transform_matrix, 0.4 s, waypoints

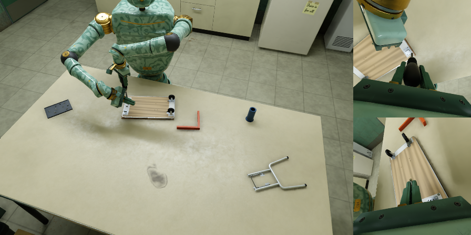R 507 -44 839, -19 72 -67, 91 -12 -39, 2. L 404 -103 907, 0 -1 -100, -71 -70 1, 34. Base. Camera 1477 246 1854, -65 -2 -76, -4 100 1
right matrix: 0.364 0.912 -0.189 0.507 0.684 -0.124 0.719 -0.044 0.633 -0.391 -0.668 0.839; gripper: 0.002
left matrix: 0.704 -0.710 -0.003 0.404 -0.710 -0.704 -0.007 -0.103 0.003 0.007 -1.000 0.907; gripper: 0.034
base: 0.000 0.000 0.000

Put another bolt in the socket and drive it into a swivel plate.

right matrix: 0.098 0.976 -0.197 0.508 0.642 0.090 0.762 -0.008 0.761 -0.201 -0.617 0.835; gripper: 0.005
left matrix: 0.704 -0.710 -0.002 0.405 -0.710 -0.704 -0.003 -0.103 0.001 0.004 -1.000 0.903; gripper: 0.024
